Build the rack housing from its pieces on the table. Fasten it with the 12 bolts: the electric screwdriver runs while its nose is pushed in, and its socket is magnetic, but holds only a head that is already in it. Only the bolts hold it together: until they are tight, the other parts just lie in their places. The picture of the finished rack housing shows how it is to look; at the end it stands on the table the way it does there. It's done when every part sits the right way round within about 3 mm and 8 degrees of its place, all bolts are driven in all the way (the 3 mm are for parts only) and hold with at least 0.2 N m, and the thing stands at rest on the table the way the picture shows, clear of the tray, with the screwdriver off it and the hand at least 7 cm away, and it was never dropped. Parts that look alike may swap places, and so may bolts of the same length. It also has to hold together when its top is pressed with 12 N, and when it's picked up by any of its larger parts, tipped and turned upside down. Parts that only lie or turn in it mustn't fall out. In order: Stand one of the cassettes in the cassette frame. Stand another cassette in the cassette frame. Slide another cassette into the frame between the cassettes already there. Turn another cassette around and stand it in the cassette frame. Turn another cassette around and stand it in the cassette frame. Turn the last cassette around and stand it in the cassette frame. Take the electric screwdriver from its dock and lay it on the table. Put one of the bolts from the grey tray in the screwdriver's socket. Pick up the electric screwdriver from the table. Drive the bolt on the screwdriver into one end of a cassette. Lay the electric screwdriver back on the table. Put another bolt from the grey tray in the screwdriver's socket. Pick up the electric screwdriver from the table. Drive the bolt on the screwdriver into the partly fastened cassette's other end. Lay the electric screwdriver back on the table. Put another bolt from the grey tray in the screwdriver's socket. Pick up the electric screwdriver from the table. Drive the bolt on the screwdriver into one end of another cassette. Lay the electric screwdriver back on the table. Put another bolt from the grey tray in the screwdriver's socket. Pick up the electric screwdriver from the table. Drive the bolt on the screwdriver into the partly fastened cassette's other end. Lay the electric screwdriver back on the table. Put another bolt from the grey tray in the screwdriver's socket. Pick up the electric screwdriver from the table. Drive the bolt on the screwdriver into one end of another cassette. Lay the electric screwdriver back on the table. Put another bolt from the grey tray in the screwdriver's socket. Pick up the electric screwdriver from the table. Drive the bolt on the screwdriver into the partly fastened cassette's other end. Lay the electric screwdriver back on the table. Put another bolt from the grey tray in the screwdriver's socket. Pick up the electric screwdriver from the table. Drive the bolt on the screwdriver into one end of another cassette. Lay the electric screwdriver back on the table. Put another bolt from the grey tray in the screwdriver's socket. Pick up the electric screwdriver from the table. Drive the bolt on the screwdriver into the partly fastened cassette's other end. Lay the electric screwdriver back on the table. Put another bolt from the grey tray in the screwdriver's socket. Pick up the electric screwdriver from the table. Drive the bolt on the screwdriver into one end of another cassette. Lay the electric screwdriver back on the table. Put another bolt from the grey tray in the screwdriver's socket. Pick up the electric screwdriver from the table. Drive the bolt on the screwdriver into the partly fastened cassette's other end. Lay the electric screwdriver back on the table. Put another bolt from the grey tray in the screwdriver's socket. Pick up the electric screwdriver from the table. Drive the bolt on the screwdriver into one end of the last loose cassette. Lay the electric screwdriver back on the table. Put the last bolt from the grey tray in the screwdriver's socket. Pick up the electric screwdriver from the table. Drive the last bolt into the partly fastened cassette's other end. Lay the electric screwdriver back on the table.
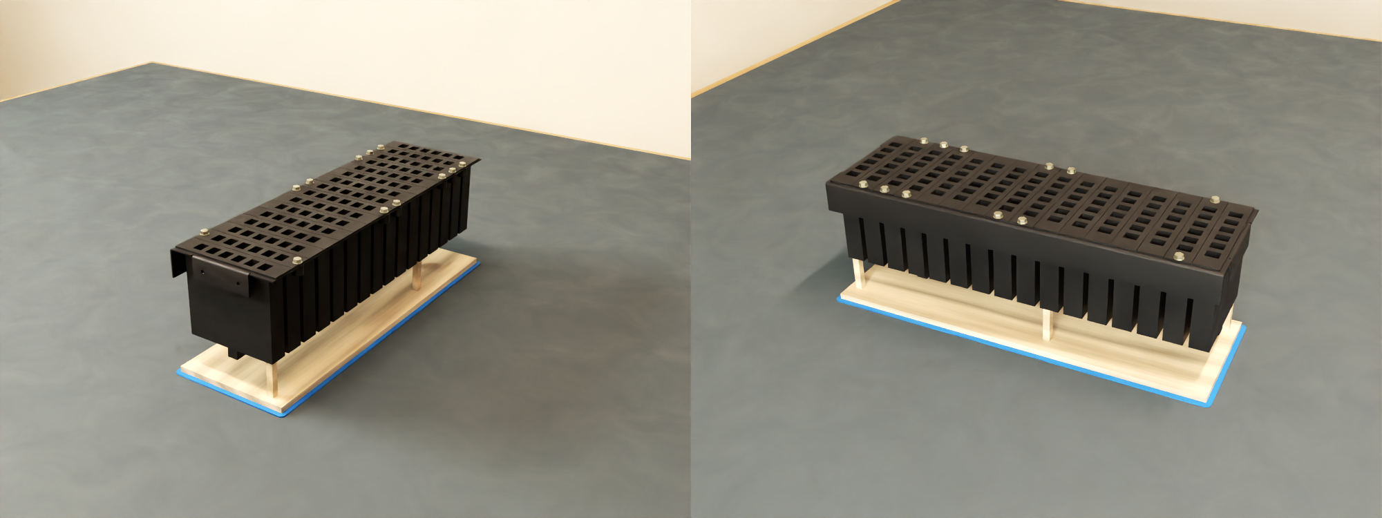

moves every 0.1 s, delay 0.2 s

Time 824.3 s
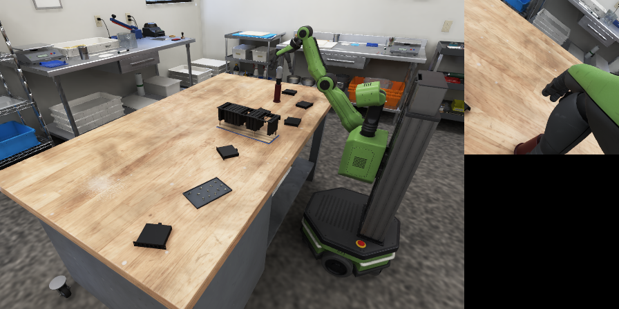C533 R570596627500600500414500551096t515488623i521606624m504606625r487607622e628606595

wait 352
R499497501501500502500
R497493502503500505500
R495488504505500509500
R493484504508500512500
R494482504509500514500
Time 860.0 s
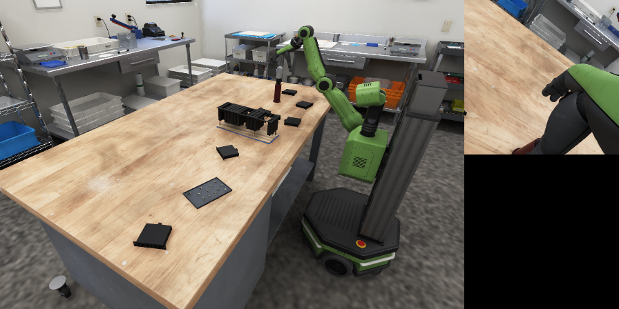C533 R569594627495600503414494551096t515488623i521606624m504606625r487607622e627607596

R495482503509500515500
R497484501508500514500
R499487499507500512500
R500491498506500510500
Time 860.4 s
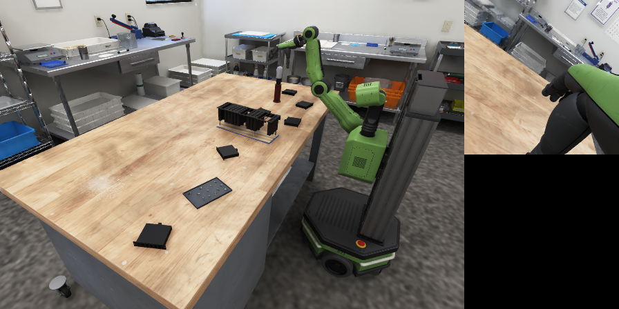C533 R566586630474595516418469549096t515488623i521606624m504606625r487607622e622614599

R501494499504500507500
R501496500502500504500
hold
hold
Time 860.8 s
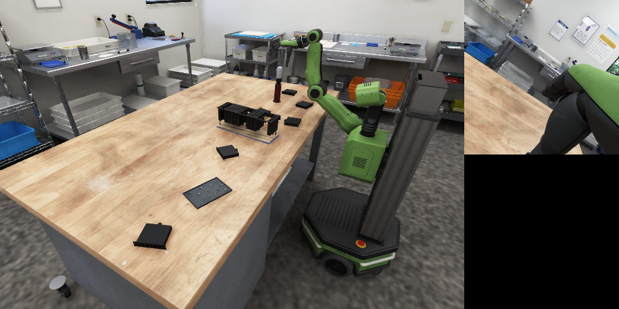C533 R565582629462589524423455546096t515488623i521606624m504606625r487607622e619619601

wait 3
R500498500
R500494500e500494500
R500491500
R500488499e499488500
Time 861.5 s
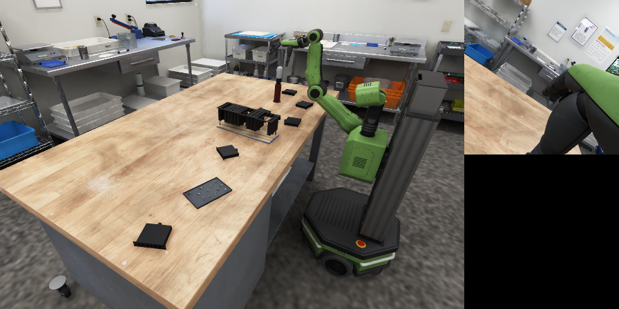C533 R566581630461589524424455546096t515488623i521606624m504606625r487607622e619619601

R500485500e498485501
R500482500e498482501
R500480500e499480501
R500476500e500476500
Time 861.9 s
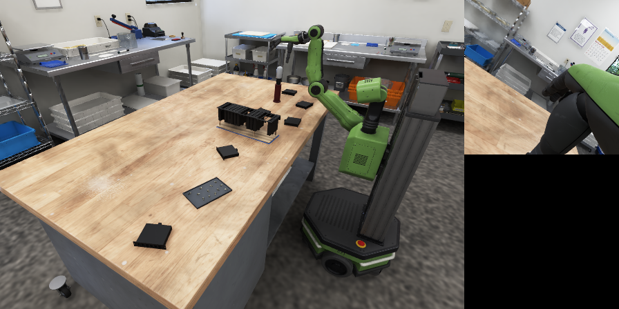C533 R566576629461589524424455546096t515488623i521606624m504606625r487607622e619614601

R500473499e499473500
R500472500e499472501
R500469500e498469502
R500466500e496467503
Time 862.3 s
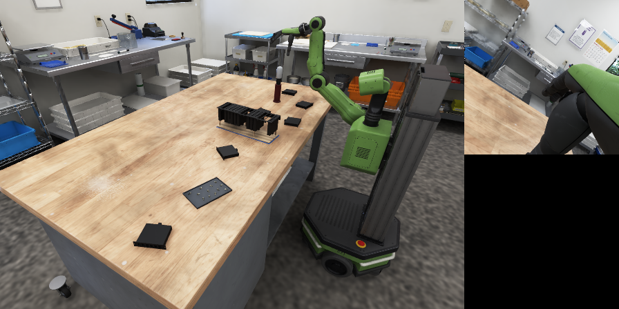C533 R566566629461589524424455546096t515488623i521606624m504606625r487607622e619604600

R500464500e493465504
R500463500e490465506
R500461500e487463508
R500459500e483462510
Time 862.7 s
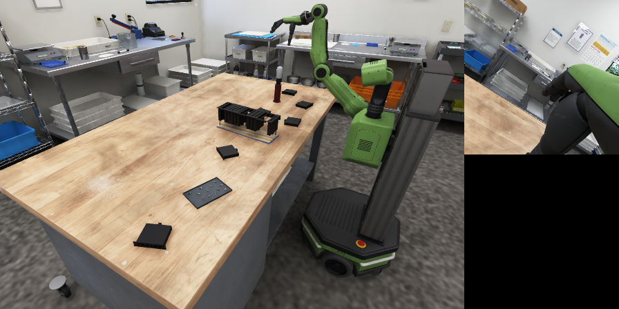C533 R566552629461589524424454546096t515488623i521606624m504606625r487607622e622589599

R499458500e478461513
R499457500e473460516
R499457501e468459519
R499456501e464458522
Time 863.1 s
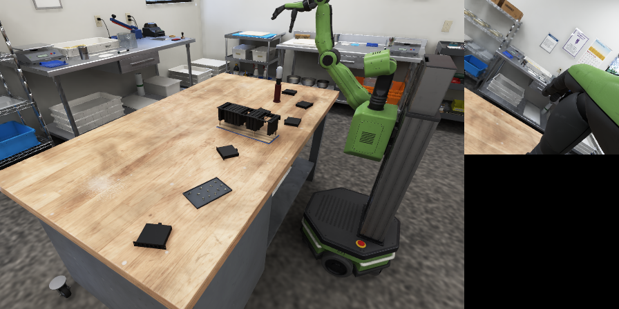C533 R566536629459588525425452545096t515488623i521606624m504606625r487607622e627573596

R497448503e461449523
R498431502e461432523
R499415501e461416523
R499400501e461401523
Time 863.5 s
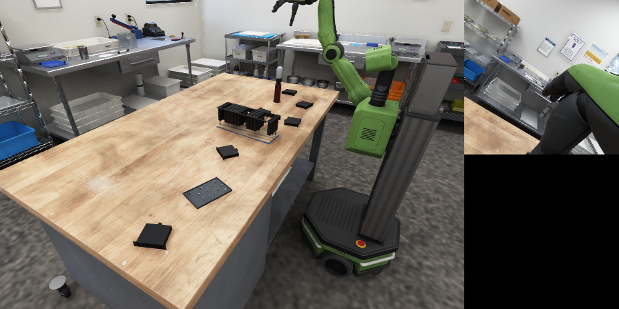C533 R566530629457586526426450545096t515488623i521606624m504606625r487607622e628568595

R498386502e460387523
R498373501e460373523
R498361501e460361523
R498350501e461350523
R498340501e461340523
R498331501e461331523
R498324501e461324523
R498318501e461318523
R498313501e461313523
R498310501e461310523
R498308501e461308523
Re461308523
Re460308523
Re460308523
Re460308523
Re460308523
Re460308523
R498306501e460307523
R498301501e460301523
R498293501e460293523
R498282501e460283523
R498270501e460270523
R498255501e460256523
R498241501e460241523
R498227501e460227523
R498213501e460214523
R498202501e460202523
R498193501e460193523
R498187501e460187523
R498184501e460184523
Re460184523
Re460184523
Re460184523
Re460184523
Re460184523
Re460184523
R498185501e460186523
R498188501e460188523
R498193501e460193523
R498198501e460199523
R498206501e460206523
R498215501e460215523
R498225501e460225523
R498236501e460236523
R498248501e460249523
R498262501e460262523
R498276501e460277523
R498292501e460292523
R498307501e460308523
R498324501e460324523
R498341501e460341523
R498358501e460358523
R498375501e460375523
R498392501e460392523
R498409501e460409523
R498426501e460426523
R498442501e460442523
R498457501e460458523
R498472501e460472523
R498486501e460486523
R498499501e460499523
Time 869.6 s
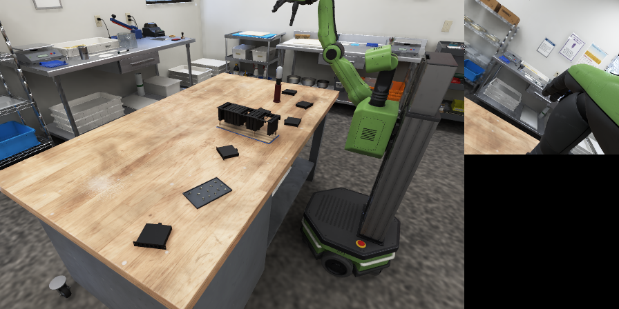C533 R566530629457586526426450545096t515488623i521606624m504606625r487607622e628568595

R499515500e460517524
R496527502
R498526502
R501521500e496520502
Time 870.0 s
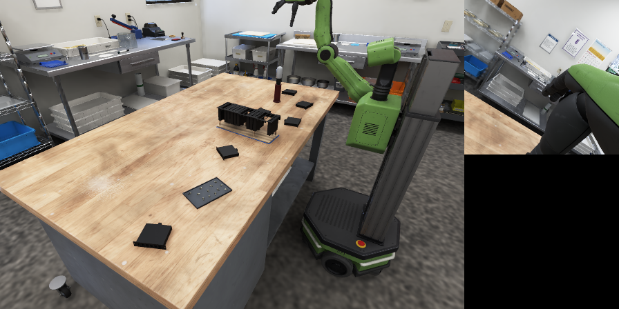C533 R566532629460589524424453546096t515488623i521606624m504606625r487607622e622569599

R501516499e503515499
R500513500
R500509500e502508499
R500506499
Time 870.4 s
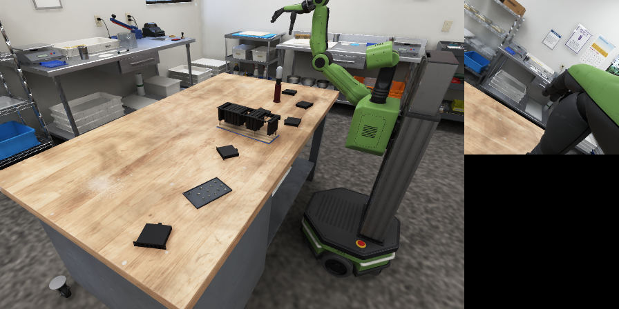C533 R566542630461589524424455546096t515488623i521606624m504606625r487607622e618579601

hold
hold
hold
R500501500
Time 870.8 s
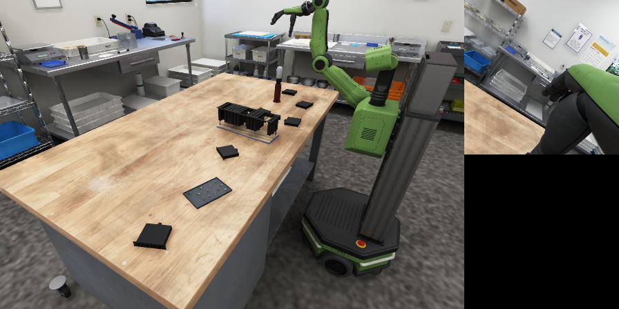C533 R566543629461589524424455546096t515488623i521606624m504606625r487607622e619581601

hold
hold
R500499500
R500495500
R500488500e501488500
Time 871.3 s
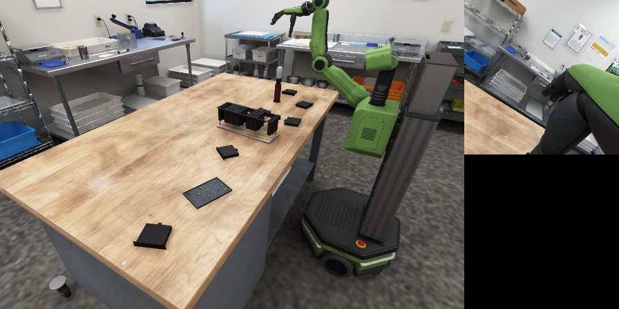C533 R566544629461589524424455546096t515488623i521606624m504606625r487607622e618582601

R501482500e499483501
R500478500e498479501
R499475500e499475501
R500470500e499470500
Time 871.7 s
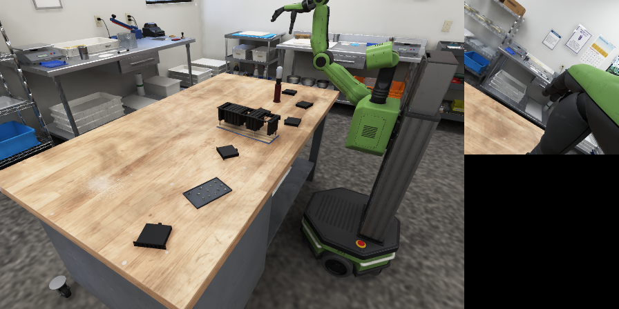C533 R566539629461589524424455546096t515488623i521606624m504606625r487607622e619577601

R501466499e498467501
R500465500e496465503
R500464500e493465504
R500465500e489466506
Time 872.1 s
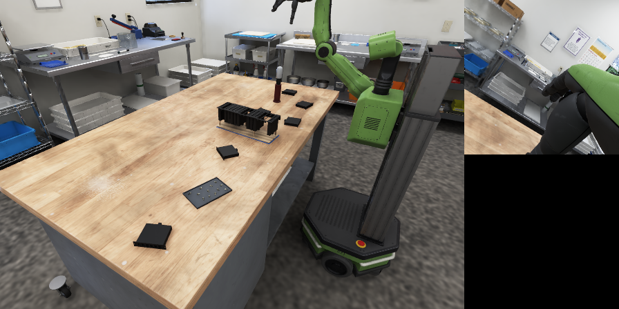C533 R566526629461589524424454546096t515488623i521606624m504606625r487607622e620564600

R500466500e485468509
R499468500e482470510
R499472501e480474512
R499476500e478478513
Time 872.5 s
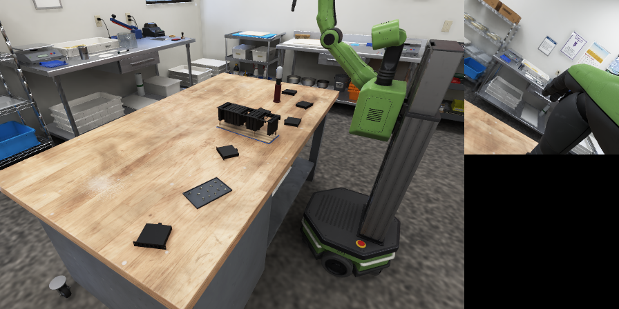C533 R566512629460588524424453546096t515488623i521606624m504606625r487607622e624549598

R500482500e478484513
R499488500e479490513
Re481496511
Re486499508
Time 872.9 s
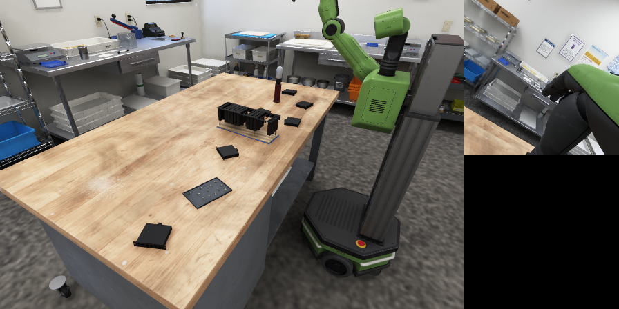C533 R566502629460588524424453546096t515488623i521606624m504606625r487607622e623540598

hold
hold
hold
R501498500
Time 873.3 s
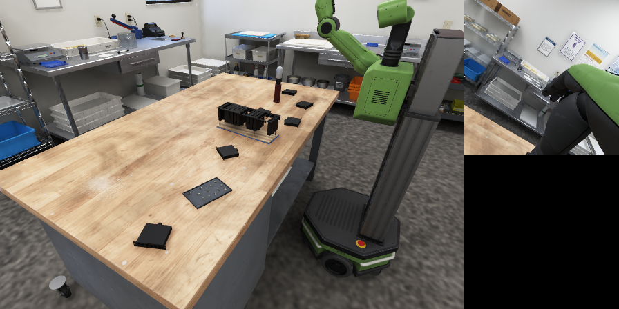C533 R565501629461589524424454546096t515488623i521606624m504606625r487607622e618539601

R501497500
R500492500e500492500
R500486500e499486500
R500481499e499482501
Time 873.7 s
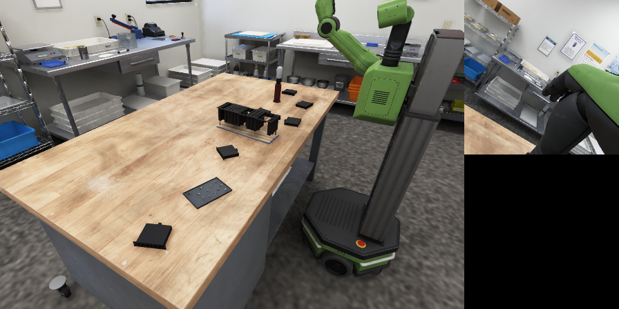C533 R566501629461589524424455546096t515488623i521606624m504606625r487607622e619539601

R500478500e499478500
R500473500e500473500
R500469500e499469500
R500465500e498466501
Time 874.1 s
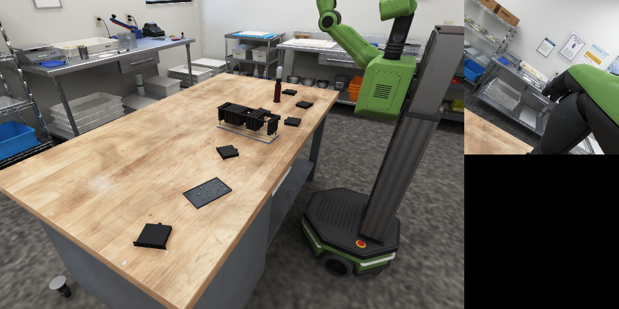C533 R566493629461589524424455546096t515488623i521606624m504606625r487607622e619531601

R500464499e495465503
R500464499e492465505
R500465500e488466507
R499466501e485468509
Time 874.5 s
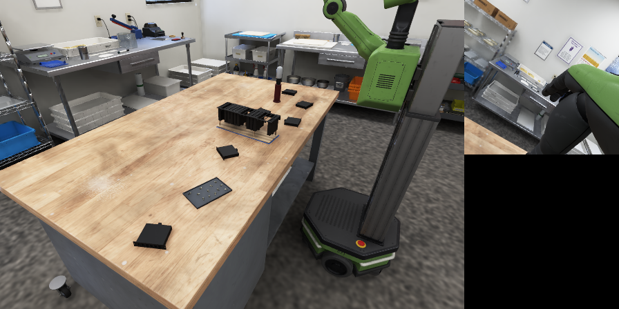C533 R566479629461589524424454546096t515488623i521606624m504606625r487607622e621516599

R500469501e482471511
R500473500e479475512
R499477500e478479513
R499483500e478485513
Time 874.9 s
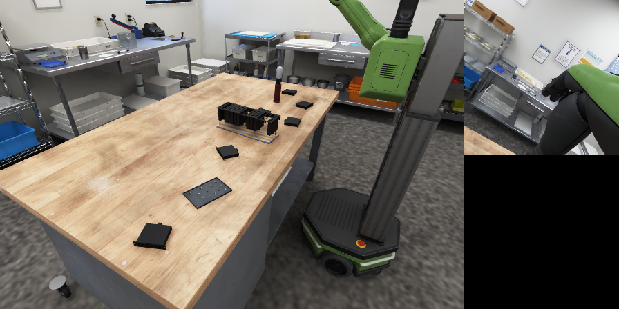C533 R566465629460588525424453546096t515488623i521606624m504606625r487607622e624502597

R499490500e479491512
R499496501e482497511
Re488499507
hold
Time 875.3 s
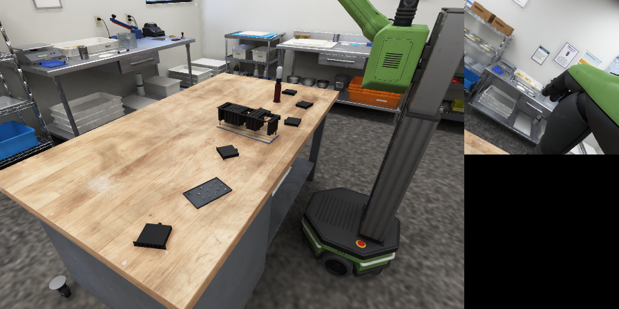C533 R566458629460589524424454546096t515488623i521606624m504606625r487607622e622496599

hold
hold
hold
R500496499
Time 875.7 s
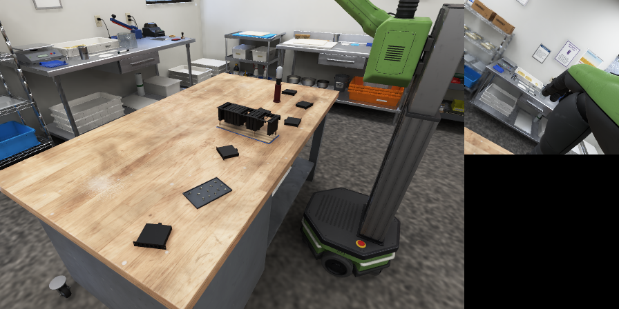C533 R565458630461589524424455546096t515488623i521606624m504606625r487607622e618496601

R500492500e500492500
R500486500e498486501
R500481500e498481501
R500476499e499476500
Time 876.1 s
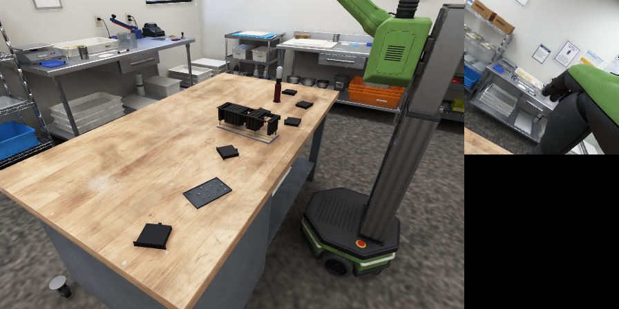C533 R566456629461589524424455546096t515488623i521606624m504606625r487607622e619494600

R500472499e500472500
R500468500e499468501
R500466500e497466502
R500464500e495465503
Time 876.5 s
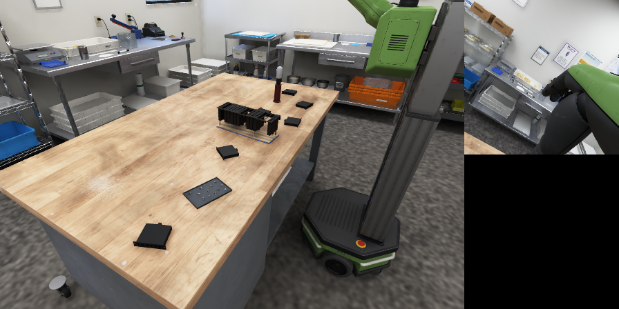C533 R566446629461589524424455546096t515488623i521606624m504606625r487607622e619484600

R500464500e491465505
R500464500e488466507
R500466500e484468509
R499469500e481471511
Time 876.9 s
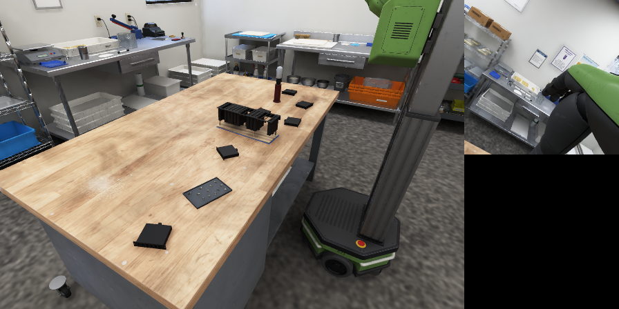C533 R566431629460589524424454546096t515488623i521606624m504606625r487607622e623469598

R499473500e479475513
R499478500e477480513
R499484501e477485514
R499490501e479491513
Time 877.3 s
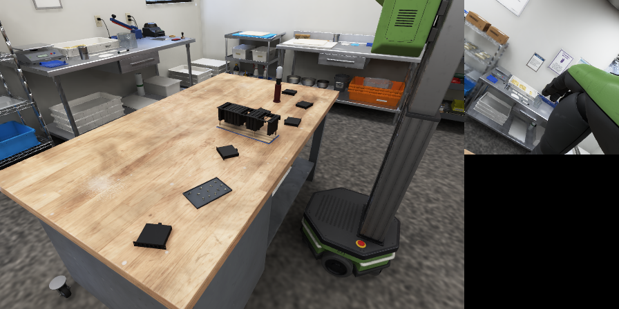C533 R566419629460588525425453545096t515488623i521606624m504606625r487607622e624456597

Re482497511
Re487499507
hold
hold
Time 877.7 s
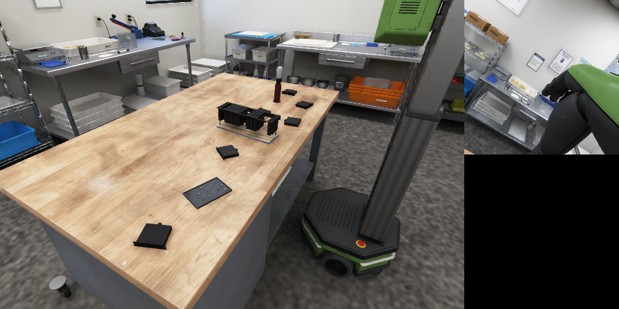C533 R566414629461589524424454546096t515488623i521606624m504606625r487607622e620452600

hold
hold
R499499498 B500500506
R493499493500499500500 B500500518
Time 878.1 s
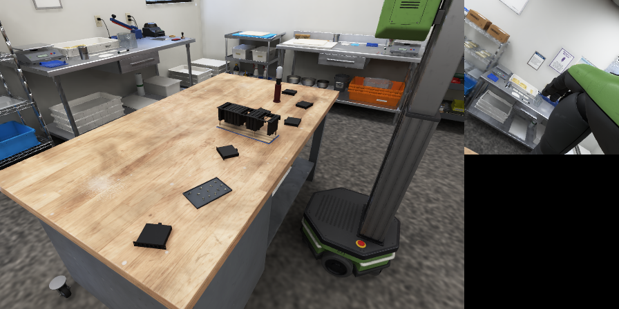C533 R566415630461589524424455546096t515488623i521606624m504606625r487607622e618453601

R485499485501497500500 B500500531
R480500478501496499500 B500500543
R480500475501496499500 B500500553
R483500476501497500500 B500500562
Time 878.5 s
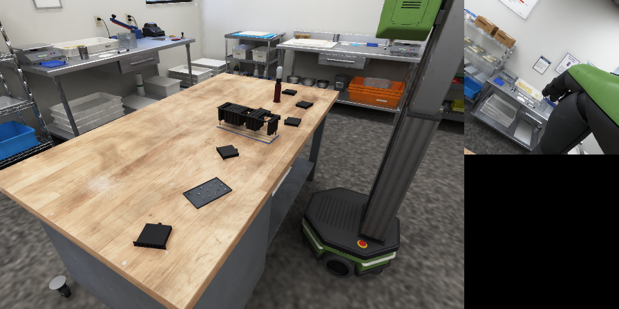C533 R558414622460589521421454541096t515488623i521606624m504606625r487607622e614452596

R487500479501497500500 B500500569
R491501482501497500500 B500500573
R494500485 B500500576
R496500489500499501500 B500500577
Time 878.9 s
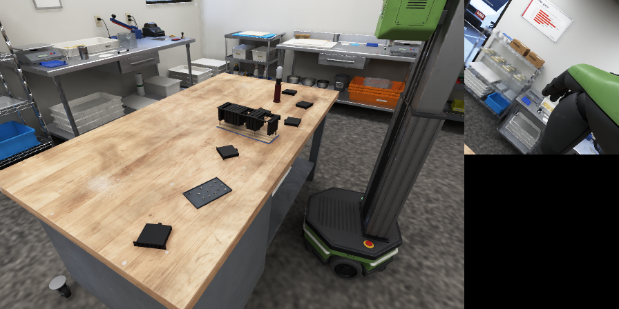C533 R535415589457589513413455521096t515488623i521606624m504606625r487607622e600451578

R499500493 B500500576
R501500499 B500500571
R502499506500501500500 B500500565
R502499513 B500500557
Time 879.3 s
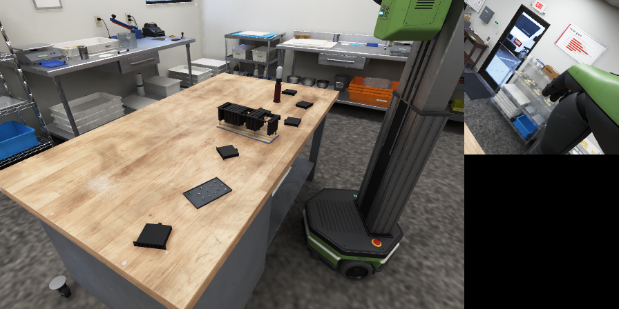C533 R521415550454589502411454498096t515488623i521606624m504606625r487607622e588452557

R502499518499502500500 B500500547
R502500522499503499500 B500500537
R502499525499503499500 B500500525
R502499528499503500500 B500500512
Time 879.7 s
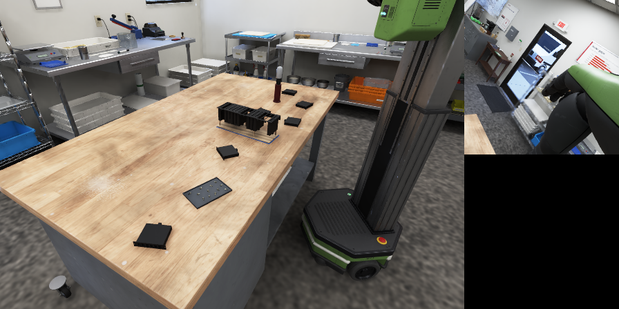C533 R518415528454589495413454485096t515488623i521606624m504606625r487607622e582452544

R502499530499504500500
R502500528
R502499519500502500500
R501500509
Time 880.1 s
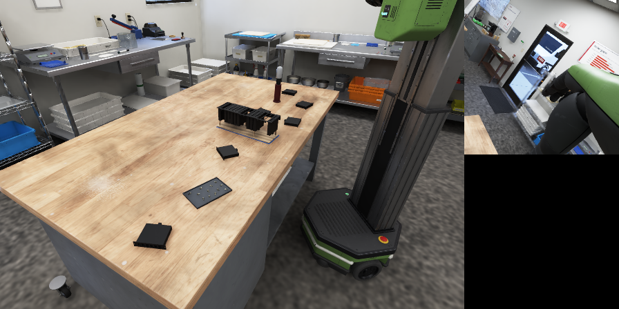C533 R518415532455589493412454486096t515488623i521606624m504606625r487607622e579452546

hold
hold
hold
hold
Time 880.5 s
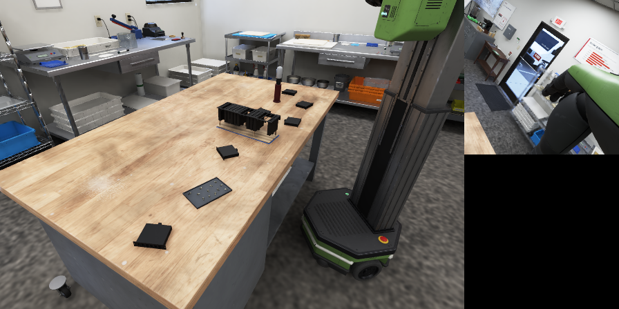C533 R519415537455589494412454487096t515488623i521606624m504606625r487607622e578453548

hold
hold
hold
hold
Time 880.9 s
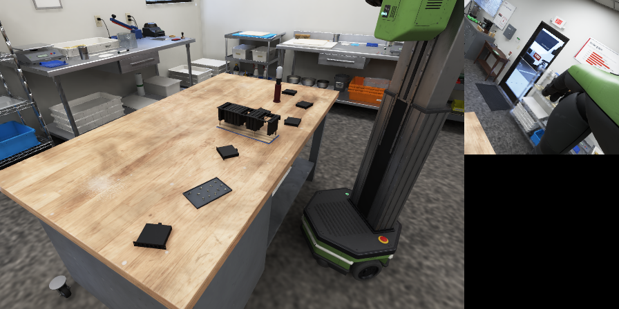C533 R519415538455589494412455487096t515488623i521606624m504606625r487607622e578453548

hold
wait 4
R499501500r500498500
R493508501498502498500t500505501i500497501m500498500
R486518503495504496500t500510503i500495502m500497501
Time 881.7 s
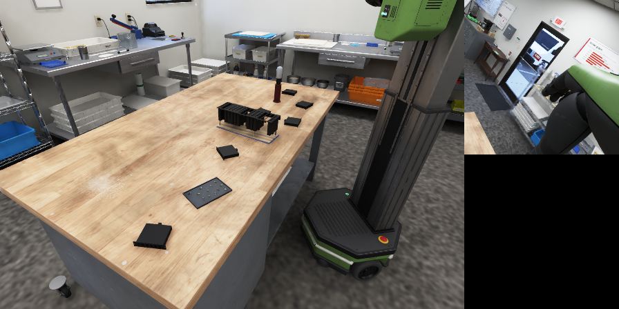C533 R519415537455589494412454487096t515488623i521606624m504606625r487607622e578453548

R478531505493506494500t500501500i500499500m500498500
R472541506491507492500t500497499
R470547506490508491500i500503499
R472547506490509492500m500501500
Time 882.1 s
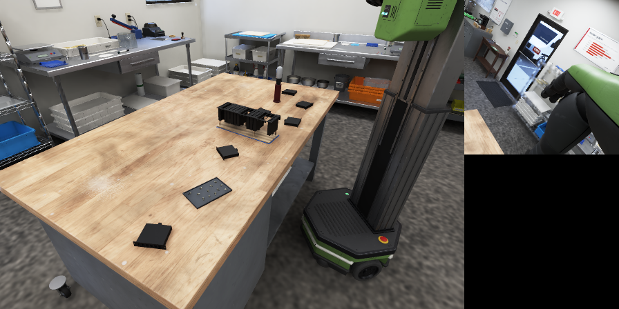C533 R514422538459591491409458495093t515494625i521601626m504604626r488605622e575458549

R475546507490509492500
R478544508491509492500
R479546508491509492500
R480549508491510492500
